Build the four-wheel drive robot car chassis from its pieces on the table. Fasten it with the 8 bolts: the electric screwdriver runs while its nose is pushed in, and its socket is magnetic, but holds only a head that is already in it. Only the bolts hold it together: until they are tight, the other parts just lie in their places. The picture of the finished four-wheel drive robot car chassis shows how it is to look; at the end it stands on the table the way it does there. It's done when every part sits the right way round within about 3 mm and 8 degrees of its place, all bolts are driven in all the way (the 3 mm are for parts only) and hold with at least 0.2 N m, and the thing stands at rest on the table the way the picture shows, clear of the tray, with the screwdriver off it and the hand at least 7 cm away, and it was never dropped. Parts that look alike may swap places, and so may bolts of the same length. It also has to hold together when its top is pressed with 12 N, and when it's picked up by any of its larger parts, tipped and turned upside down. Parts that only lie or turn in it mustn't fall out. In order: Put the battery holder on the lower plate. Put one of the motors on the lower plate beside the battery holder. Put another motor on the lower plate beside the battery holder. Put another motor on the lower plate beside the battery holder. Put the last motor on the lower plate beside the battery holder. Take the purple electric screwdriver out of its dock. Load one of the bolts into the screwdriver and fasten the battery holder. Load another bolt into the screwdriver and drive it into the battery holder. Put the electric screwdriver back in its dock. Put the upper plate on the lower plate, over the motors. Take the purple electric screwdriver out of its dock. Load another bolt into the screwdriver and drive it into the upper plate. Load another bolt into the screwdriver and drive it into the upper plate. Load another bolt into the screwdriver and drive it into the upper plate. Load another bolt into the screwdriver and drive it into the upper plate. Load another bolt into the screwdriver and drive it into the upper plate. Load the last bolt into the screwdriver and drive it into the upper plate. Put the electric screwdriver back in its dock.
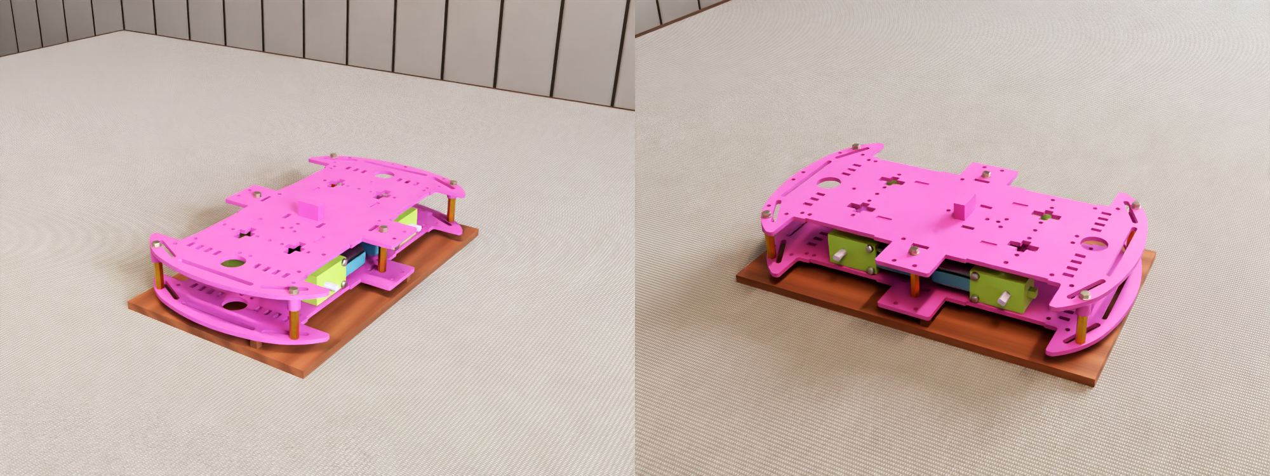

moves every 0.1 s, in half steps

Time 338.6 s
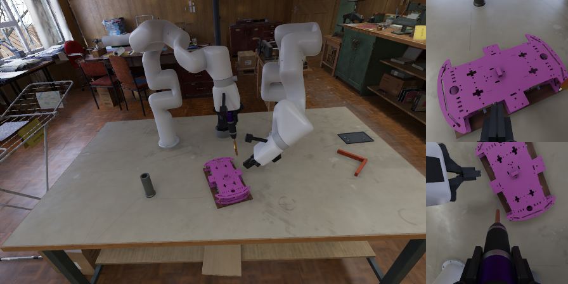C533 R508612460511599497404511524031e425539535 L520650432427568510515501599000e577542506

R488532559507528516500 L428526539499516514500
R496536530505514508500 L446542530501512510500
R498530506 L469546516500506506500
R500514500 L487544509
L498528502
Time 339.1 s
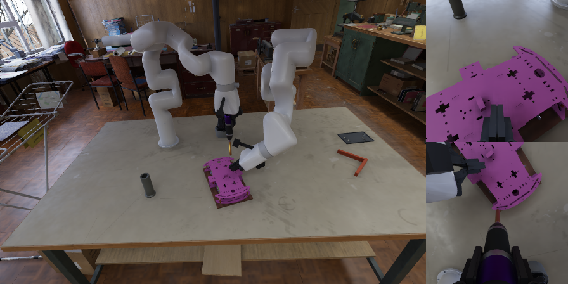C533 R506620467503600500407503537031e425539536 L508659438423562517524502597000e572545498

L500514502500500500500
hold
hold
L502500500
hold
hold
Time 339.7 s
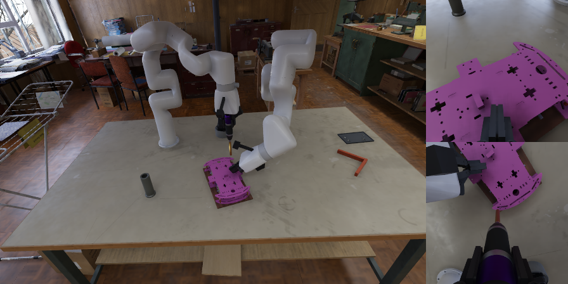C533 R507620467503600500407503537031e425539536 L508662439423562517524503597000e572546497

hold
hold
hold
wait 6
R498500500
R494504502
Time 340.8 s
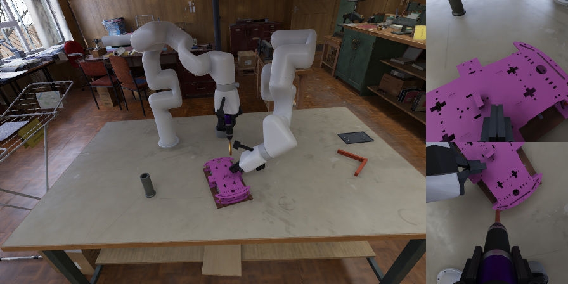C533 R507620467503600500407503537031e425539536 L508662439423562517524503597000e572546497

R492506505
R494506504e503502512
R496504502
R498506502
hold
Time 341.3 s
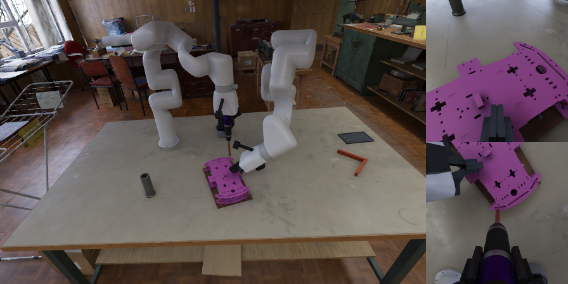C533 R505621468503600500407503537031e425539538 L508662439423562517524503597000e572546497

R500504502
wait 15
R498504500
R496504500
R496502500
R494502502
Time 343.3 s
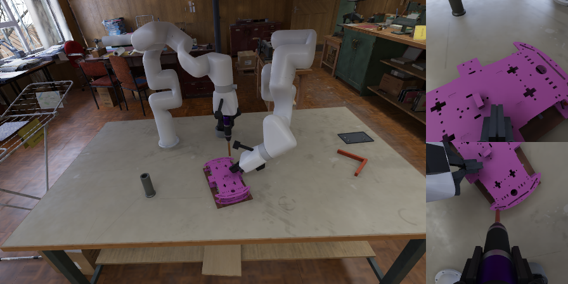C533 R505621468504600499407504537031e425539539 L508662439423562517524503597000e572546497

hold
R496502502
hold
R498502500
R500502498
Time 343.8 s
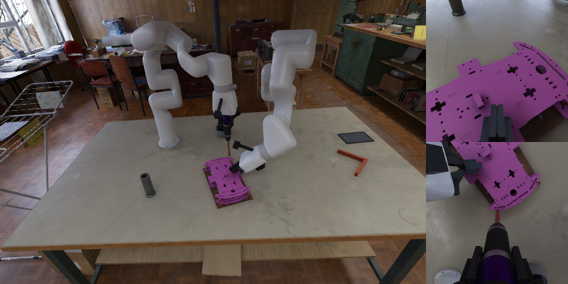C533 R504621468504600499407504537031e425540540 L508662439423562517524503597000e572546497

hold
hold
R500502500
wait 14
R500500500
hold
hold
R502500500
hold
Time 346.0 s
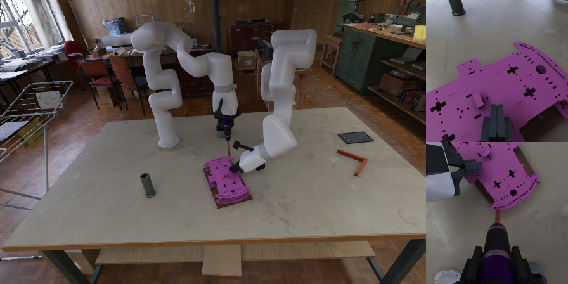C533 R505621468503600500407503537031e425539539 L508662439423562517524503597000e572546497

R504500500
hold
hold
R498500500
R498500502
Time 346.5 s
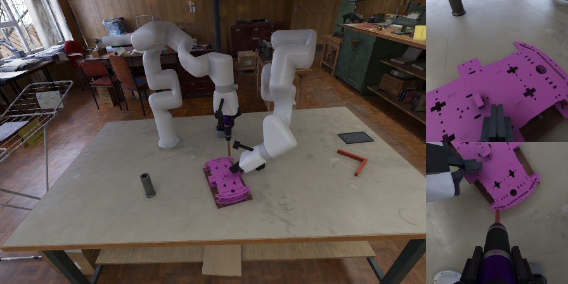C533 R505621468503600500407503537031e425539538 L508662439423562517524503597000e572546497

R498500502
hold
hold
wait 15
R502500500
hold
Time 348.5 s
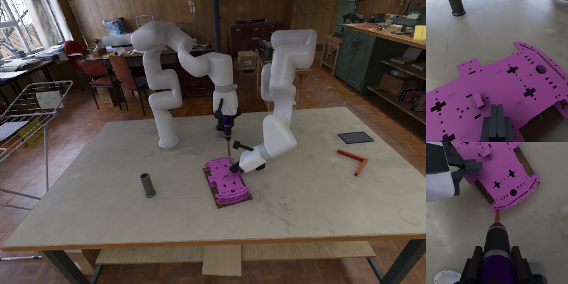C533 R505621468503600499407503537031e425539539 L508662439423562517524503597000e572546497

hold
R502500500
hold
hold
hold
hold
R500502500
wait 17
R500500498
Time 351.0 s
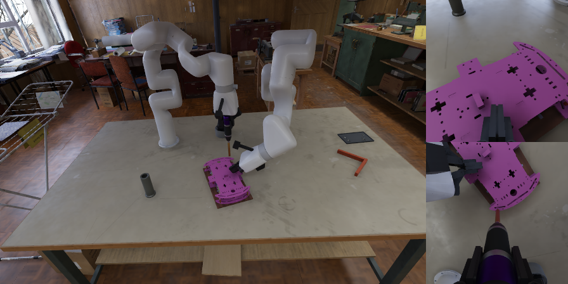C533 R505621468503600499407503537031e425539538 L508662439423562517524503597000e572546497

hold
hold
R500500498
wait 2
R500502500
R500502502
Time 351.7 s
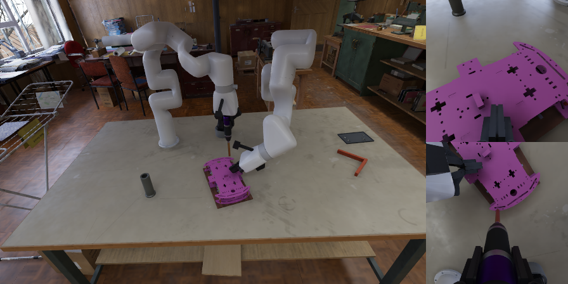C533 R505621468503600500407503537031e425539538 L508662439423562517524503597000e572546497

hold
hold
hold
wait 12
R498500500
hold
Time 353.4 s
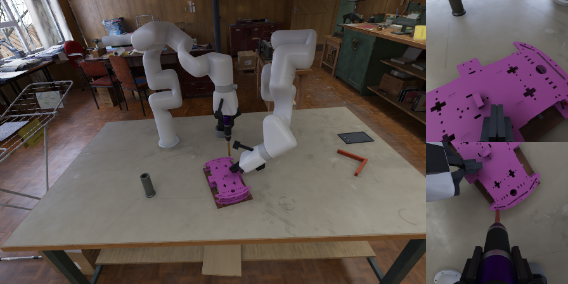C533 R505621468503600499407503537031e425539538 L508662439423562517524503597000e572546497

R500498500
hold
R502498498
hold
R500498498
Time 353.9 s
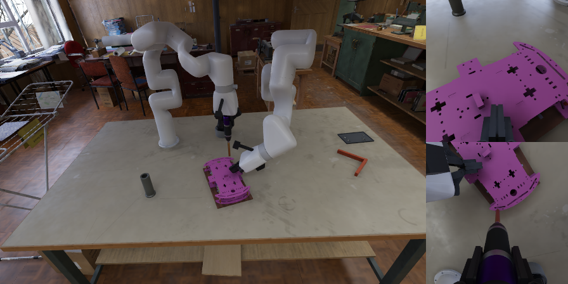C533 R505621468503600500407503537031e425539538 L508662439423562517524503597000e572546497

R498498500
R498498502
hold
R498498502
hold
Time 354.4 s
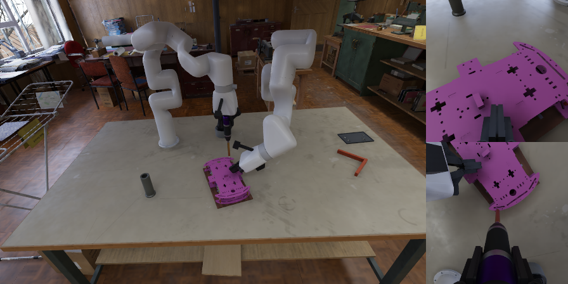C533 R505621468503600499407503537031e425539539 L508662439423562517524503597000e572546497

hold
hold
hold
hold
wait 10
R502500500
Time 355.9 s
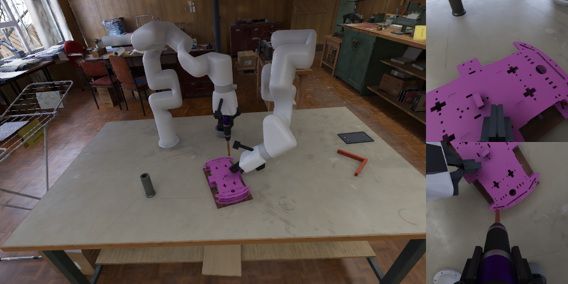C533 R504621468503600500407503537031e425539539 L508662439423562517524503597000e572546497

hold
R504502500
hold
R502502500
hold
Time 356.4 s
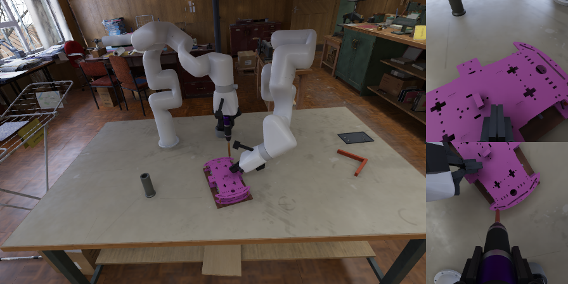C533 R505621468503600499407503537031e425539538 L508662439423562517524503597000e572546497

R502502500
hold
hold
hold
R498504500
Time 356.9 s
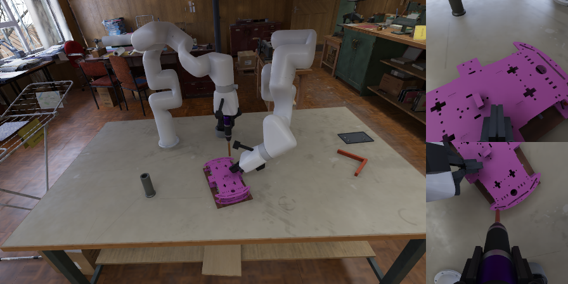C533 R505621468503600499407503537031e425539538 L508662439423562517524503597000e572546497

hold
R496504500
hold
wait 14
R498502500
R498500502
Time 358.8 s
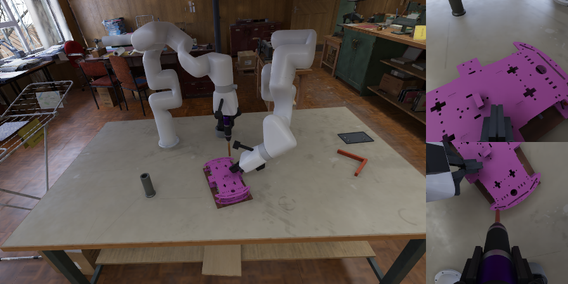C533 R505621468503600500407503537031e425539538 L508662439423562517524503597000e572546497

hold
R498500502
hold
R498502502
hold
R500502500
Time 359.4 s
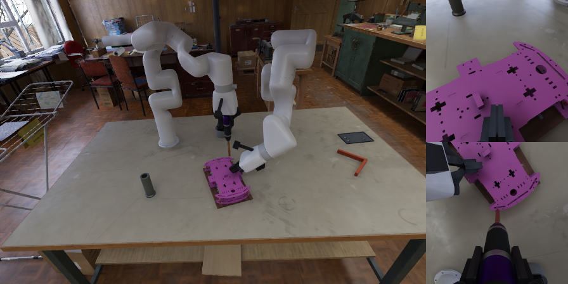C533 R505621469503600499407504537031e425539539 L508662439423562517524503597000e572546497

R502502500
hold
hold
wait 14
R502502500
hold
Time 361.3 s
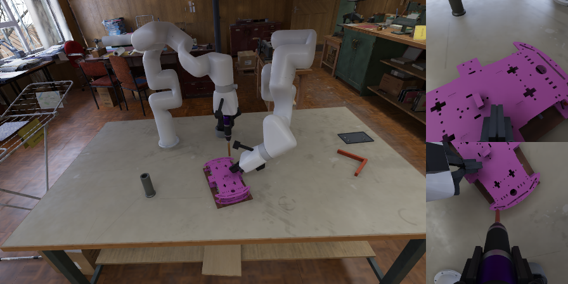C533 R505621468503600499407503537031e425539538 L508662439423562517524503597000e572546497

R502500498
hold
hold
R502500496
hold
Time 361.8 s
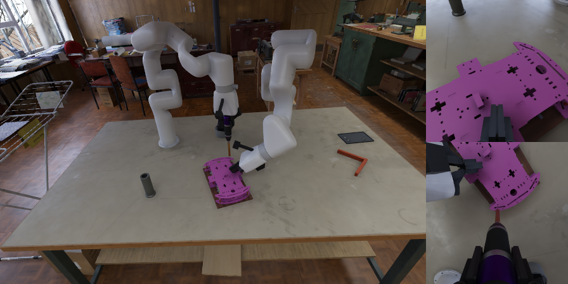C533 R505621468502600500407502537031e425539538 L508662439423562517524503597000e572546497

R500500498
hold
hold
R500500502
hold
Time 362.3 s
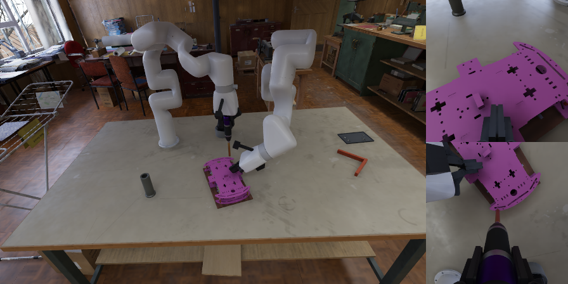C533 R505621468503600500407503537031e425539538 L508662439423562517524503597000e572546497

hold
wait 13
R500500498
hold
R500500496
hold
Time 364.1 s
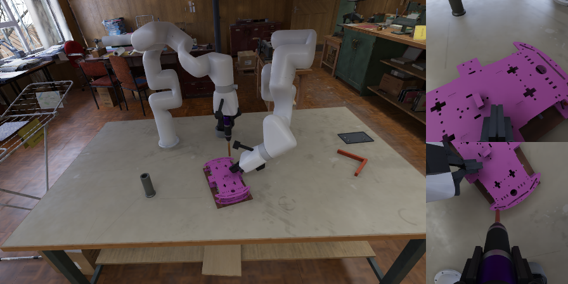C533 R505621468503600500407503537031e425539538 L508662439423562517524503597000e572546497

R498500496
hold
R500496500
R502498502
hold
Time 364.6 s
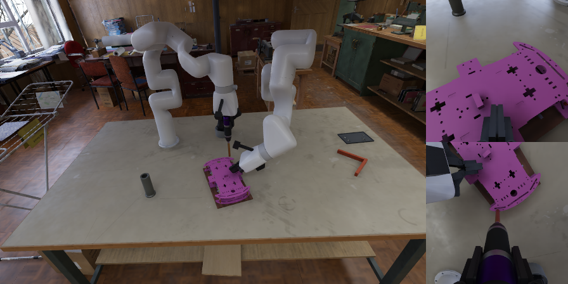C533 R505622468503600500407503537031e425539538 L508662439423562517524503597000e572546497

R502498502
hold
hold
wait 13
R500500500
R500504500
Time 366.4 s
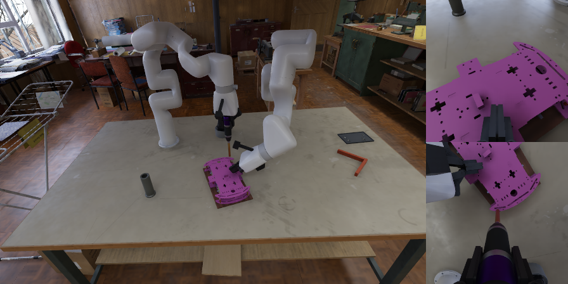C533 R505622468503600499407503537031e425539538 L508662439423562517524503597000e572546497

R500506500
R500506500
R502504500
R502506500
R500508500
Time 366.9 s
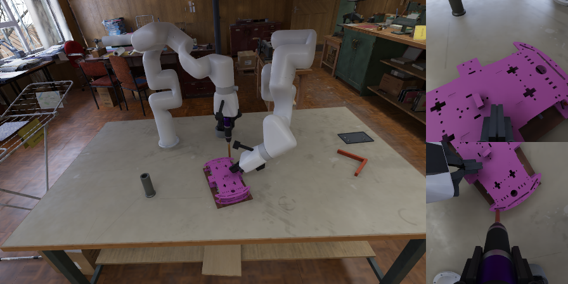C533 R505623468502600500407502537031e425539537 L508662439423562517524503597000e572546497

hold
R500508500
hold
R500508502
hold
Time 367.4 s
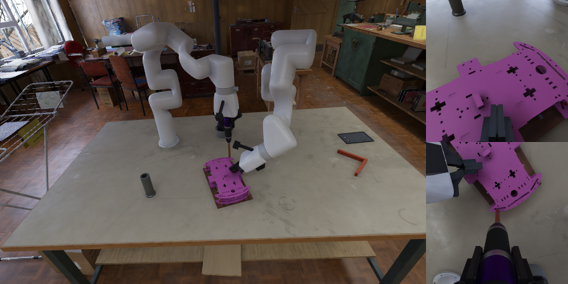C533 R505623468502600500407502537031e425539537 L508662439423562517524503597000e572546497

R500508502
R500510500
hold
hold
hold
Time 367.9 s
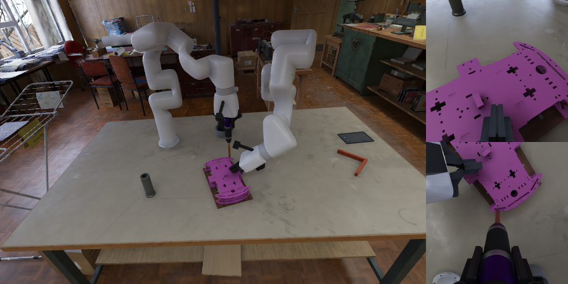C533 R505624468502600500407502537031e426539536 L508662439423562517524503597000e572546497

hold
hold
hold
R500510502
hold
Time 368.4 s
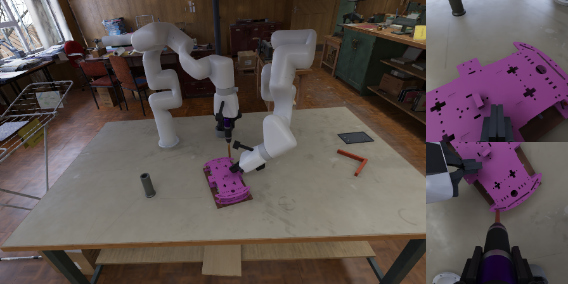C533 R505624468502600500407502537031e426539536 L508662439423562517524503597000e572546497

hold
hold
hold
hold
hold
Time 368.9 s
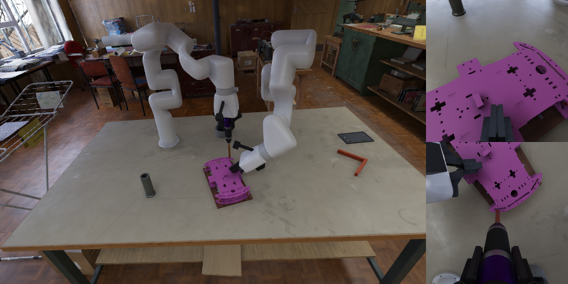C533 R505624468502600500407502537031e426539536 L508662439423562517524503597000e572546497

R500508500
hold
R500508500
hold
hold
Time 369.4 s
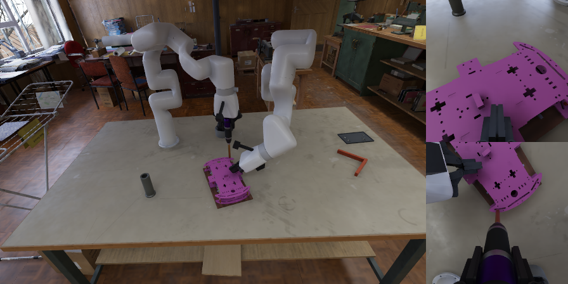C533 R505624468502600500407502537031e426539536 L508662439423562517524503597000e572546497

R500510500
hold
hold
hold
hold
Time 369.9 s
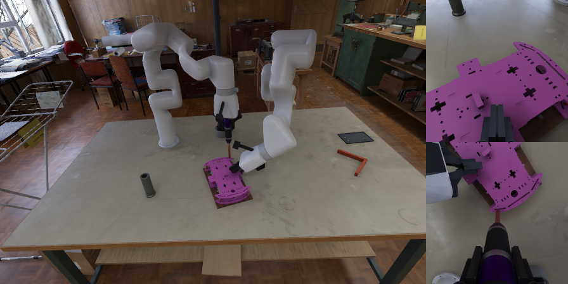C533 R505624468502600500407502537031e426539536 L508662439423562517524503597000e572546497

hold
hold
R498508502
hold
hold
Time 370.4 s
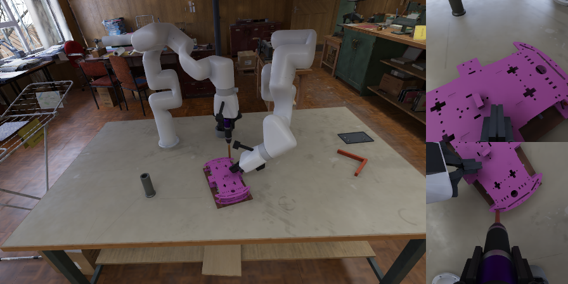C533 R505624468502600499407502537031e426539536 L508662439423562517524503597000e572546497

hold
Re493498492
hold
hold
hold
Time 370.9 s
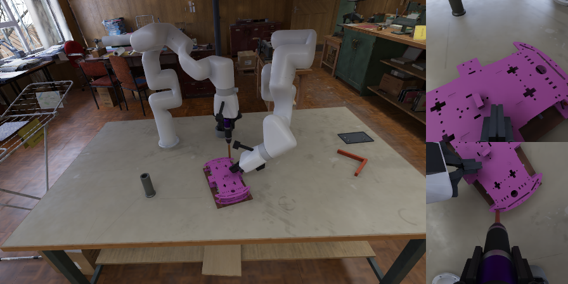C533 R505624468502600500407502537031e425539535 L508662439423562517524503597000e572546497

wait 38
L500502500
L500504500
L500508500
L500510500
R500504500 L500508500
